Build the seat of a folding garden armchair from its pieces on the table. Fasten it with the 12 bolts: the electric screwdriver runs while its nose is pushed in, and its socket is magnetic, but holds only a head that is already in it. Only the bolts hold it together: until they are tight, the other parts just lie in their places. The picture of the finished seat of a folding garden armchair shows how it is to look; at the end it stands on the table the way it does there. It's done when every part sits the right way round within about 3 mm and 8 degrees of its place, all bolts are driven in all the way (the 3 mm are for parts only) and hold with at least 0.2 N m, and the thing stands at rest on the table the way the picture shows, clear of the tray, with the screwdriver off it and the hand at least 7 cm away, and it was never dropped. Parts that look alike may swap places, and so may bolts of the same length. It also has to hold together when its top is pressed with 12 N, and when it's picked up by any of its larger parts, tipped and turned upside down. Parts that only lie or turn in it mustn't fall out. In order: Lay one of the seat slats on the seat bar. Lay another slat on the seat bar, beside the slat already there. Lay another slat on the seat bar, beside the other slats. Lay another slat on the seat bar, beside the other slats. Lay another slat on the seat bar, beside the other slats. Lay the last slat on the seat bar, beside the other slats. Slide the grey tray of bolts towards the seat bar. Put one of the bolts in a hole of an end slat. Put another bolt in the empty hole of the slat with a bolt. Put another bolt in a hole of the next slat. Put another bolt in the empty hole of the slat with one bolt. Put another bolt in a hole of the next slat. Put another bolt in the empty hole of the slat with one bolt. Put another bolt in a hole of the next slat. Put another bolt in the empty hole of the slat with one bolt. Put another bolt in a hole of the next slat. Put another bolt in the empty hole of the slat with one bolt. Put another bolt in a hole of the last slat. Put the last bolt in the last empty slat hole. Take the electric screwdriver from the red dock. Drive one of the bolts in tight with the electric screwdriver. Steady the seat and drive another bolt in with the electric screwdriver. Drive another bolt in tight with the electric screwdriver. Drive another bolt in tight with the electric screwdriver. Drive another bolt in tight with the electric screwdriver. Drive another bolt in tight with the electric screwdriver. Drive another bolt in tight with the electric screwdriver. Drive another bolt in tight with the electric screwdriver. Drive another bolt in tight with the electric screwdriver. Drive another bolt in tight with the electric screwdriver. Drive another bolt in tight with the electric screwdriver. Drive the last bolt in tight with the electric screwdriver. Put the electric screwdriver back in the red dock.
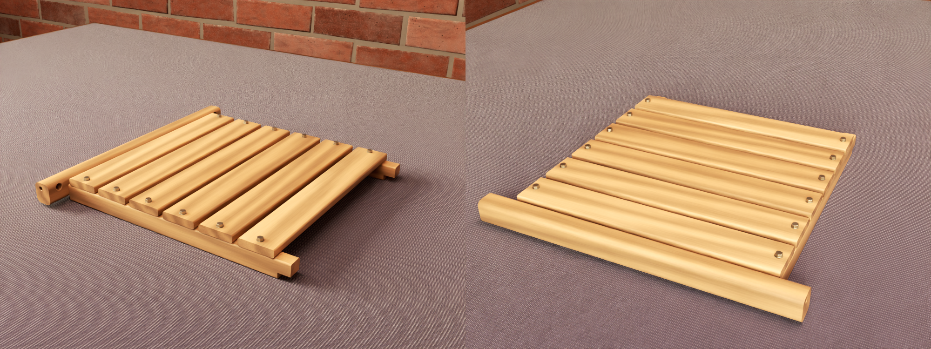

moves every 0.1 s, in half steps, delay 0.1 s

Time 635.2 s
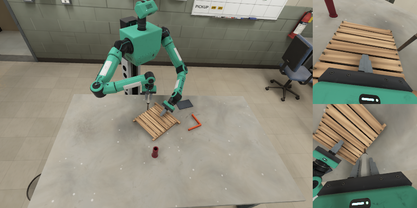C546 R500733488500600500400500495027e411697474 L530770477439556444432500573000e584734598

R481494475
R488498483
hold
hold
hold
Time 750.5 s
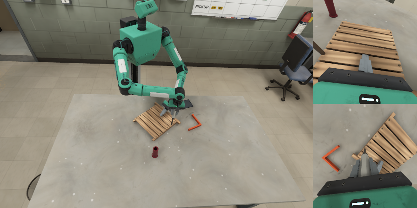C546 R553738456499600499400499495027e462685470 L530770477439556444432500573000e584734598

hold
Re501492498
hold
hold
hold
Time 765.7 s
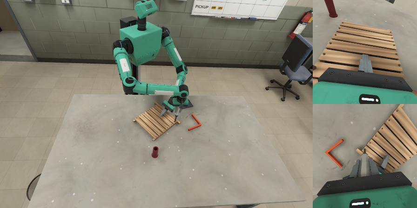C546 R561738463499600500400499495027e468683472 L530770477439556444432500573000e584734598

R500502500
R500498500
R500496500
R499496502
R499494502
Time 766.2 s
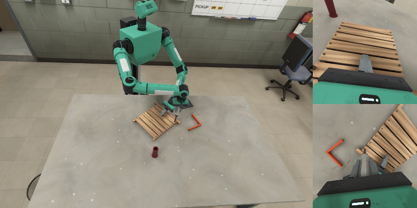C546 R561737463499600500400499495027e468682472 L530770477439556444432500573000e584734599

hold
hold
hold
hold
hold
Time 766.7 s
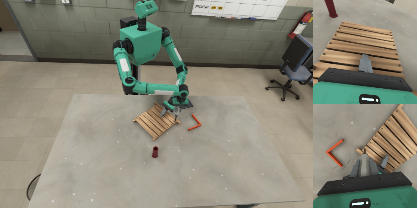C546 R560737463500600500400500495027e468682472 L530770477439556444432500573000e584734599

hold
hold
hold
hold
hold
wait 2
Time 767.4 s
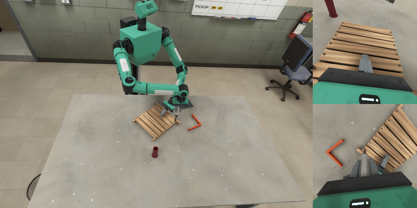C546 R561737463500600500400500495027e468682472 L530770477439556444432500573000e584734599

hold
hold
hold
hold
R497496501
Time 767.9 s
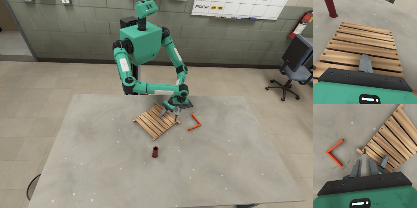C546 R560737463500600500400500495027e468682472 L530770477439556444432500573000e584734599

hold
hold
hold
hold
hold
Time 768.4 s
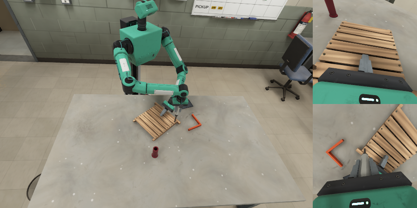C546 R560737463500600500400500495027e468682471 L530770477439556444432500573000e584734599

hold
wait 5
R501498503
R501502503
R499506502
R499508502
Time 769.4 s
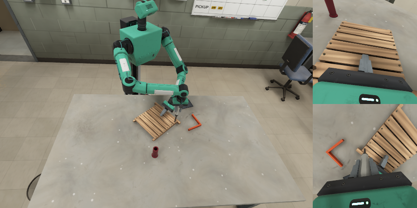C546 R560738463500600500400500495027e468682471 L530770477439556444432500573000e584734599

R499508502
hold
hold
R499506502
R499508502
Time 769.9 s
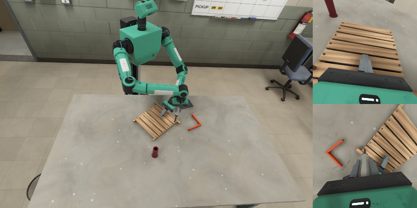C546 R560738463500600499400500495027e468683472 L530770477439556444432500573000e584734599

hold
hold
hold
hold
hold
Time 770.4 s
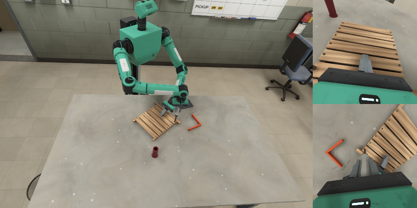C546 R560738463500600499400500495027e468683472 L530770477439556444432500573000e584734599

hold
R499508502
hold
hold
hold
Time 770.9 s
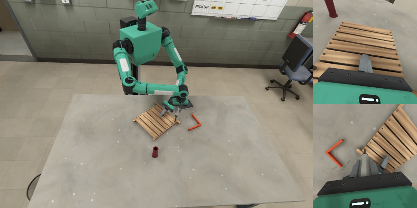C546 R560738463500600499400500495027e468683472 L530770477439556444432500573000e584734599

hold
hold
hold
R497508501
hold
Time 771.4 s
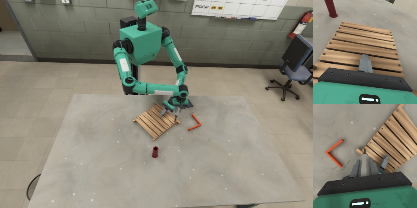C546 R560739463500600499400500495027e468683472 L530770477439556444432500573000e584734599

hold
R499506502
hold
hold
hold
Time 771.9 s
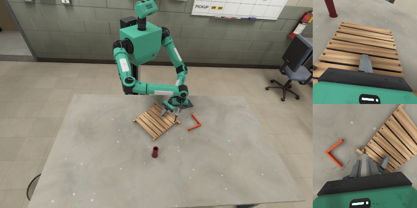C546 R560739463500600499400500495027e468683472 L530770477439556444432500573000e584734599

hold
hold
R499508502
R499510502
hold
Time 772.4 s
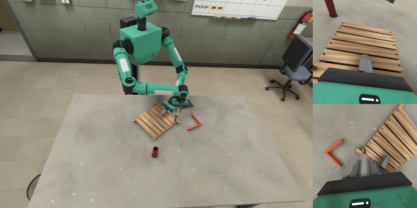C546 R560739463500600499400500495027e468683472 L530770477439556444432500573000e584734598

R499510502
hold
R499510502
hold
R497510501
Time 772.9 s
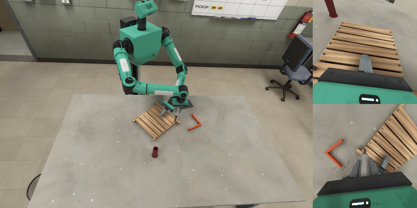C546 R560739463500600499400500495027e468683472 L530770477439556444432500573000e584734598

R497512501
hold
R499510502
hold
hold
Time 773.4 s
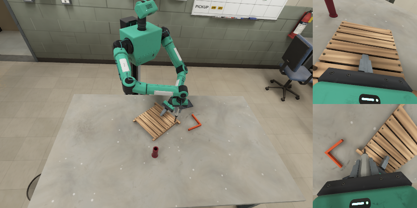C546 R560740463500600499400500495027e468683472 L530770477439556444432500573000e584734598

R499510502
R499512502
hold
hold
hold
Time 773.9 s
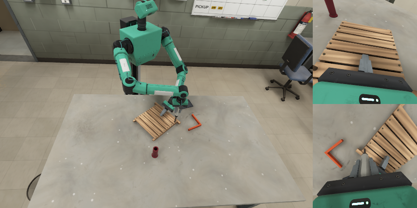C546 R560740463500600499400500495027e468683472 L530770477439556444432500573000e584734598

hold
hold
hold
hold
R497512501
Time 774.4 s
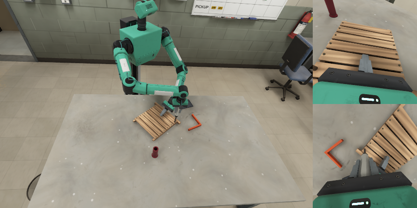C546 R560740463500600499400500495027e468683472 L530770477439556444432500573000e584734598

hold
hold
hold
hold
hold
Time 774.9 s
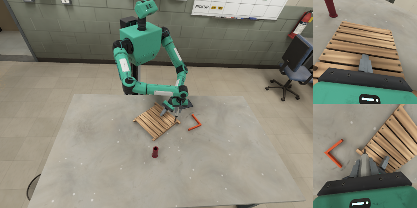C546 R560740463500600499400500495027e468683472 L530770477439556444432500573000e584734598

R499510502
hold
R499512502
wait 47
R497508501
R497506501
R497498501
R497490501
R497482501
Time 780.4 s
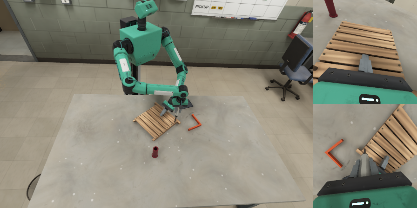C546 R560739463500600500400500495027e468683472 L530770477439556444432500573000e584734599

R499472502
R499458502
R499454502
R499458502
R499468502
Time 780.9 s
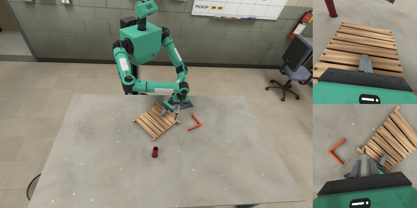C546 R560729463500600500400500495027e467679471 L530770477439556444432500573000e584734599

R499480502
hold
hold
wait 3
L500512504
L498506504
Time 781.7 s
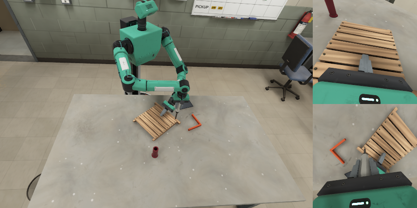C546 R560727463500600500400500495027e468678471 L530770477439556444432500573000e584734599

L498496504
L498482504
L500466504
L499458506
L499460506
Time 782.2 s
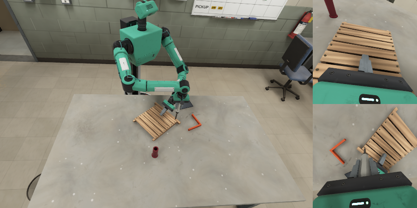C546 R560727463500600500400500495027e467678471 L530765477440558445432500573000e587732598

L498466504
L499476502
L499484502
hold
hold
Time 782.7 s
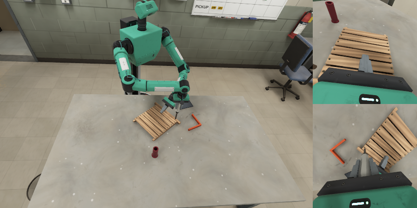C546 R560727463500600500400500495027e467677471 L530759477440558445432500573000e588730598

hold
hold
hold
B502502502
B509510508
R503496504 B520521517
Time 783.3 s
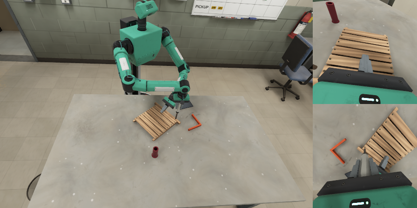C546 R563727464500600500400500494027e471678471 L532759478441558444431500573000e591730599

B529531525
L512500504 B535537531
B538540533
B537539531
B531533527
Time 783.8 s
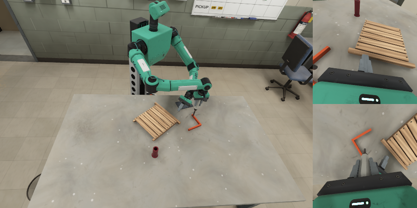C546 R608728475499600500401499483027e514677472 L576760486447558438424499565000e619730613

B522524521
B512513511
hold
hold
hold
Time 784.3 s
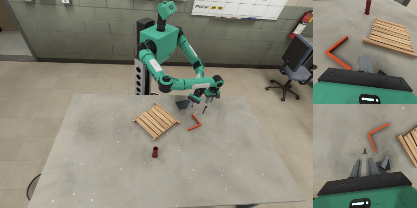C546 R621727481500600500402500480027e529677474 L589759490449558436422500562000e628730618

hold
hold
hold
hold
hold
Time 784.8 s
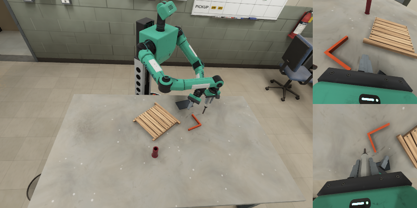C546 R622727481500600500402500480027e529677474 L589759490449558436421500562000e628730618

hold
hold
hold
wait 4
R498490504 L498494504
R498480504 L498488504
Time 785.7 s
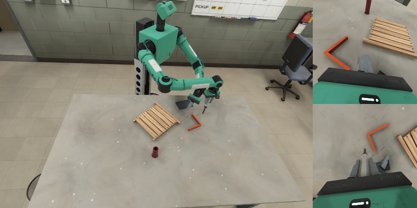C546 R621727480500600500402500480027e529677474 L589759490449558436421500562000e628730618

R498466499 L500480504
R496452494 L501472503
R488446480500504500500 L504464509501502498500
R477450461500506500500 L511458522504504497500
R467462441500508500500 L526458538505504496500
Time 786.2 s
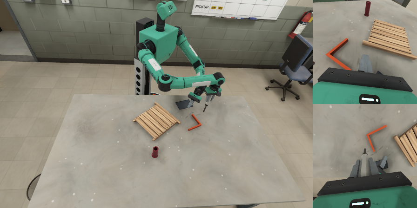C546 R620717477500600500402500481027e526672472 L590753491449559437422500563000e631727619

R460478424500510500500 L538466558508508493500
R459488414500510500500 L550472573511512492500e546468541
R459492412500510500500 L557476583512514490500
R457494413497512501500 L562478590513514488540
R452494417497512501500 L564480591514514487540
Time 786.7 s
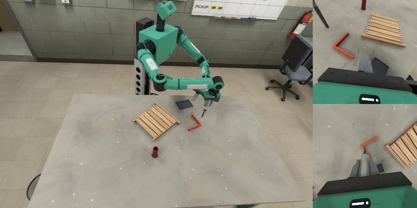C546 R609714455500600501400500490027e517670469 L602745509449568447428500569001e643719632

R448494422498512499500 L564480591514516487540
R440492424500512500500 L561482592514516487526e537462555
R432492427500512500500 L561484592514514487500
R427490432500512500500 L562482590512514486500
R424492434500512500500 L565480589511516488500
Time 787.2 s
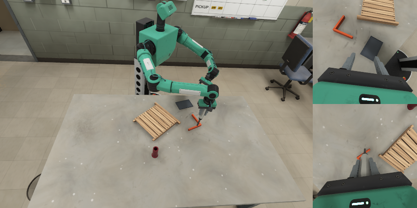C546 R592713431500600500400500503027e506670466 L621740535453580463438500579059e653710647

R423492436498512499500 L566482590512516486500
R423492436497512501500 L565482589512514486500e520460553
R424490437499512502500 L565476589510514485500
R423490439500512500500 L566474590510516485500
R422492442500512500500 L566476590510516485500
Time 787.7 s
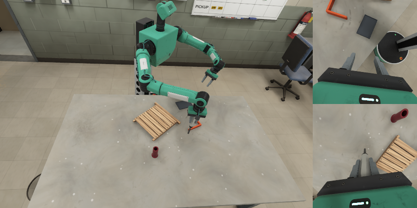C546 R573712415499600500401499513027e494669464 L637735556460588475448500585059e658700663

R416492448500512500500 L566478592510514485500
R416490457499512502500 L566478590508514484500
R411490464497512501500 L564478591508514484500
R407492471498510499500 L563480593508514484500e501466556
R404494473500510500500 L563478593508514484500
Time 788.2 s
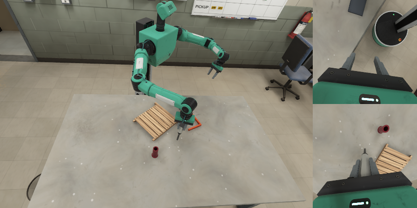C546 R547710401500600499403500525027e479669464 L657729582472595488461500592059e658691680

R404494473502512501500 L564476591506514483500
R406496473500512500500 L566476590506514483500
R413498473500510500500 L567480588506514483500
R423502479499508502500 L566482587506514483500
R441506484499508502500 L564482586505514482500e484472553
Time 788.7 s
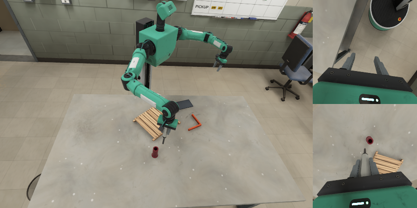C546 R523711393499600500406499534027e467669465 L674724606487599497473500596059e655684696

R463508490 L561480583505514482500
R481506497 L557482574504512484500
R493504501 L546486559504508488500
L531490540502506492500
L518494522
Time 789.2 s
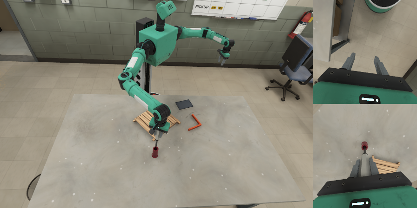C546 R518713391499600500407499536027e464669466 L687720622498600500482500598059e651679708

L506496510501502498500
L500498504501500498500
hold
hold
hold
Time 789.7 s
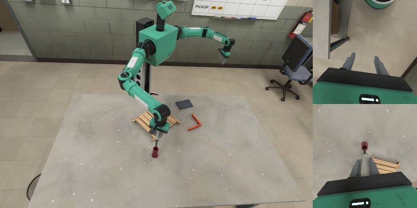C546 R518713391499600500407499536027e464669466 L689719624500600501483499599059e651679708

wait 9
R499500502
R499504502
R498512504
R496522503
R496534503
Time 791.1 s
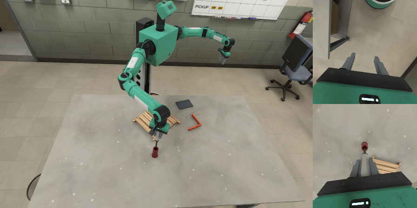C546 R518717391499600500407499536027e464670466 L689719624500600501483499599059e651679708

R499546502
R499554502
R500560500
R499560502
R500554504
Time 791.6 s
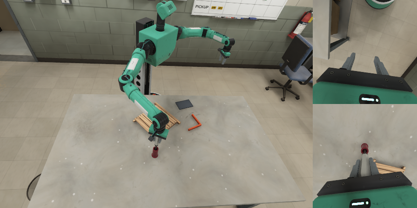C546 R518733391499600500407499536027e464675466 L689719624500600501483499599059e651679708

R500540504
R501524503
R501512503
hold
R498496504
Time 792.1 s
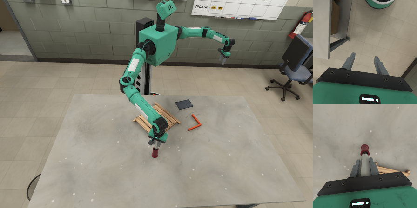C546 R518740391499600500407499536027e464678466 L689719624500600501483499599059e651679708

hold
hold
hold
R501500503
R501504503
R498504504
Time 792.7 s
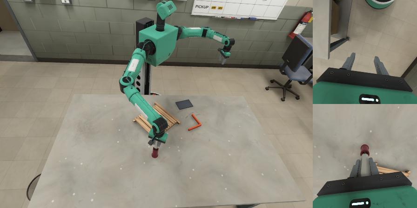C546 R518741391499600500407499536027e465678466 L689719624500600501483499599059e651679708

R496504503
R498506504
R499506502
R499504502
R499504502
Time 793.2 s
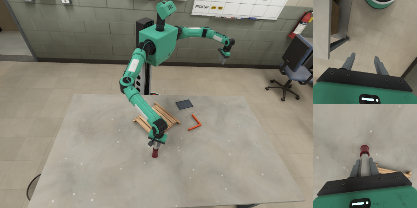C546 R518744391499600500407499536027e465679466 L689719624500600501483499599059e651679708

R501504503
R500504504
R499496502
hold
hold
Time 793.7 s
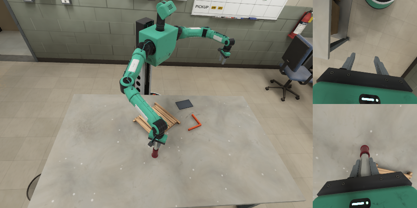C546 R518744391499600500407499536027e465679466 L689719624500600501483499599059e651679708

hold
hold
hold
hold
R499496502498500499533
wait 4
